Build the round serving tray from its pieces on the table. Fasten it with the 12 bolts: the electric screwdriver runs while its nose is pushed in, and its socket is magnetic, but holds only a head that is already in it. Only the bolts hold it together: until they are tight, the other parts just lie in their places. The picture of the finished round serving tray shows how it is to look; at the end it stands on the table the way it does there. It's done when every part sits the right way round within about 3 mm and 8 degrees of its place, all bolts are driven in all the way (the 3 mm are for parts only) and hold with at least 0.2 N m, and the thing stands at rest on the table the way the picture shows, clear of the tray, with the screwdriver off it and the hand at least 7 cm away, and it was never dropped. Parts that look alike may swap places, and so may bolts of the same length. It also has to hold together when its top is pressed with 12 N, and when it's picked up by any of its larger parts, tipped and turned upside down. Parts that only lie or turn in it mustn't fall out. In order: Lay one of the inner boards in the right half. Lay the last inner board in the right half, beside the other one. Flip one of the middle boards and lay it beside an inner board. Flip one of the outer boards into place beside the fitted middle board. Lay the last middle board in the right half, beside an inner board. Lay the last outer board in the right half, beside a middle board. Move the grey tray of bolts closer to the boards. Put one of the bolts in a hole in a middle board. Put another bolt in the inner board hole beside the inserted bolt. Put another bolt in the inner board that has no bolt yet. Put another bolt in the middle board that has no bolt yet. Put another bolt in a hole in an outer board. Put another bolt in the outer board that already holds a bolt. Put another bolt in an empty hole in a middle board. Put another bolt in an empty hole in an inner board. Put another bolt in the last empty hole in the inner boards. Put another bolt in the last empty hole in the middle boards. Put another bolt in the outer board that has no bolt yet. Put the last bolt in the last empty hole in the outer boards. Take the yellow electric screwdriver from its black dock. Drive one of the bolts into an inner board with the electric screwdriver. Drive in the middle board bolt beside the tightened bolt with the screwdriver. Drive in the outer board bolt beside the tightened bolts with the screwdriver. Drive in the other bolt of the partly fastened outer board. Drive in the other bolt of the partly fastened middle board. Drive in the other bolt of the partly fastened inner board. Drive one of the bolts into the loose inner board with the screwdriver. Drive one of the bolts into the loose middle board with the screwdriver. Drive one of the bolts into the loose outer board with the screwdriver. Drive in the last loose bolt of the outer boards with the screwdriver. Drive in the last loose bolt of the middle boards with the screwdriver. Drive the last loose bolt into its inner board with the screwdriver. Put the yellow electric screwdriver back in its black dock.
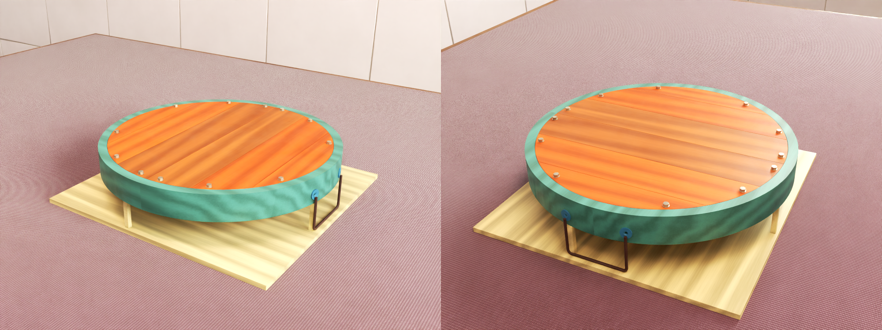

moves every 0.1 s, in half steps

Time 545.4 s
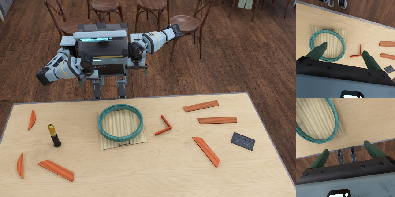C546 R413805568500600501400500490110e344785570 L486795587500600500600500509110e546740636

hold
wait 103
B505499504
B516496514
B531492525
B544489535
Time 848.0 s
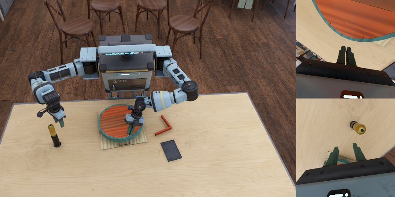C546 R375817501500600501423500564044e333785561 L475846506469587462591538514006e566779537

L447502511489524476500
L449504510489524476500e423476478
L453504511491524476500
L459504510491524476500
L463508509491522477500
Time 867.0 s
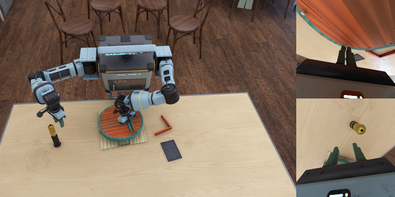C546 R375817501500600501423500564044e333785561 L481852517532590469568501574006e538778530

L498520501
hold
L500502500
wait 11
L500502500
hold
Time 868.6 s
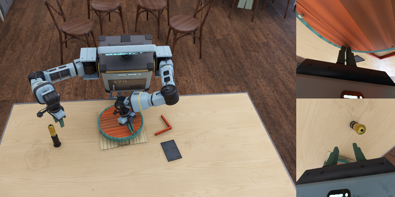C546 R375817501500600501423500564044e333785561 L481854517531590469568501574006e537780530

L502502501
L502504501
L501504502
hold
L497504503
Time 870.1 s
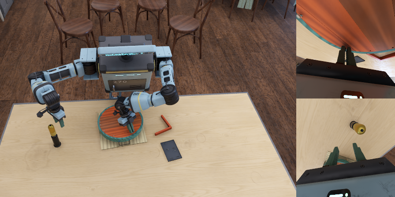C546 R375817501500600501423500564044e333786561 L481855517531590470568501573006e537780530

L497500503
L496502501
L498502499
L499502498
L500502500
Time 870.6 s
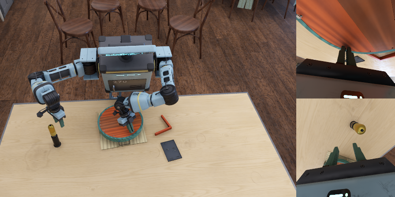C546 R375817501500600501423500564044e333786561 L481855517531590469568501574006e536780530

L500502500
L500502500
hold
hold
hold
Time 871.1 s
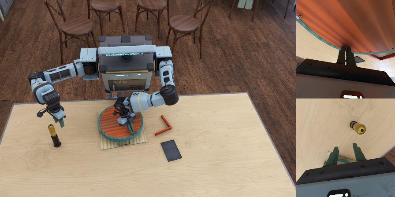C546 R375817501500600501423500564044e333786561 L481855517531590469568501574006e536780530

hold
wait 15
L500500500500500500515
L500500500500500500507
hold
hold
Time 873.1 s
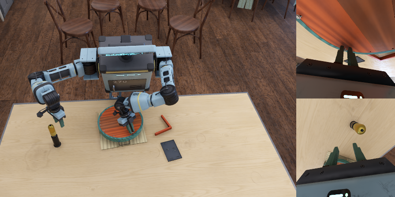C546 R375817501500600501423500564044e333786561 L481855517531590469568501574013e536780530

L502496499
L504482499499498504500
L506470498497494511500
L510474497495490520500
L515480494496488528500
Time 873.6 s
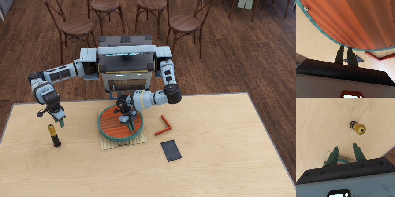C546 R375817501500600501423500564044e333786561 L482851517525592469564509576013e543778530

L521486492495486533500
L524490491495484533500e578504519
L528492490497484532500
L530494489499484532500
L535496490501484531500
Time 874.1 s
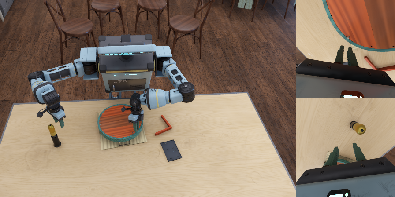C546 R375817501500600501423500564044e333785561 L489848514501594467546529584013e564781536

L538494487501486533500
L542496486503486532500
L544498485505484532500e578518555
L543500483505484532500
L543502483505486532500
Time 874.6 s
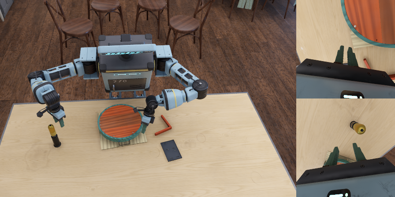C546 R375817501500600501423500564044e333784561 L500847511477592468523537590013e587786550

L548502484507486531500
L549500484507486533500
L549502484509486533500
L549504484511486532500
L549506482511488530500
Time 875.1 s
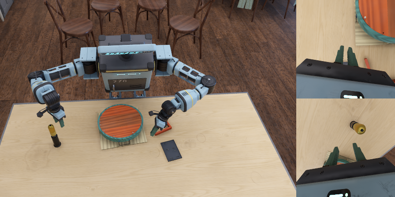C546 R375817501500600501423500564044e333785561 L514847506453583471499533595013e601792567

L549508482511490530500
L549510482513490532500
L549510484515488531500
L549512484517490530500
L548516486517492530500
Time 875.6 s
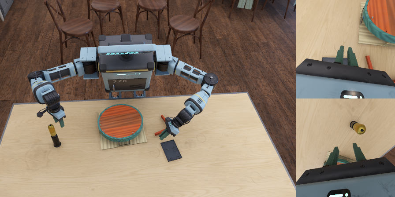C546 R375817501500600501423500564044e333785561 L527850501433570475482517597013e606797578

L544522485517492530500
L542530486516492527500
L535544486511496518500e495526495
L528556488507498510500
L515558494
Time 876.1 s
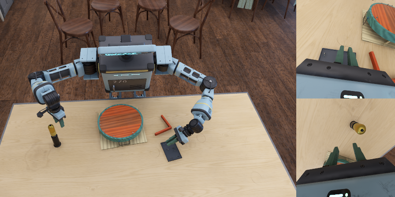C546 R375817501500600501423500564044e333786561 L538860498421558479475500597013e605805578

L506556498
L502548499
L500540500
L500530500
L500522500
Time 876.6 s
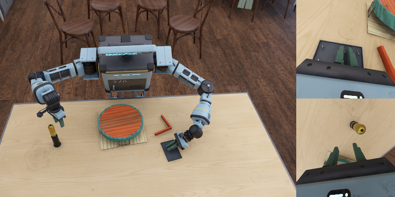C546 R375817501500600501423500564044e333785561 L539872497421558479475500597013e603811577

hold
L501504502
hold
hold
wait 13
L500504500500500500487
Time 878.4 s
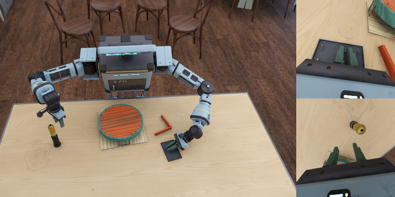C546 R375817501500600501423500564044e333785561 L538873497421557479475500597013e602812577

hold
hold
hold
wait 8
L500492500
L502466499
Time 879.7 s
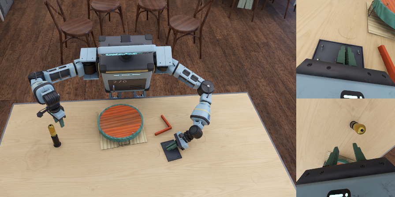C546 R375817501500600501423500564044e333785561 L538872497421557479475500597006e603812577

L500440500496502495500e514460506
L495432504489504484500
L490436507483508476500
L484448511480510474500
L483458513480510473500
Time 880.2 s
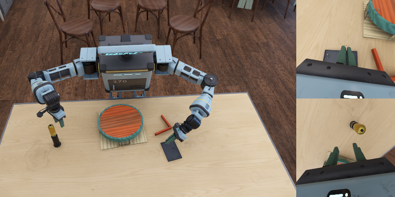C546 R375817501500600501423500564044e333785561 L536856499431568475482517597006e607800580

L480468518482512472500
L476472519482514472500
L473476522484514471500
L472482525484514471500
L468486526485514469500
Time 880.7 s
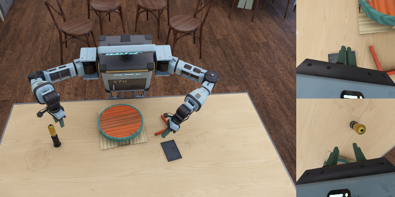C546 R375817501500600501423500564044e333785561 L529849505448580470502536593006e608793580

L466488526485514469500
L464490527487516470500
L463492529489516470500e484484465
L461494532489516470500
L461494532489516470500
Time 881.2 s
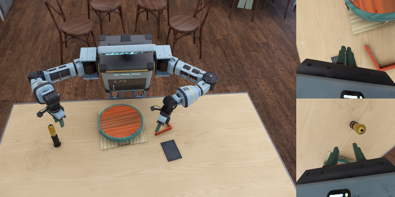C546 R375817501500600501423500564044e333785561 L519846513468589466527543586006e604790571

L463494529491518469500
L461496530493518469500
L459496532495518468500e450480433
L461496532495518468500
L461498532497518468500
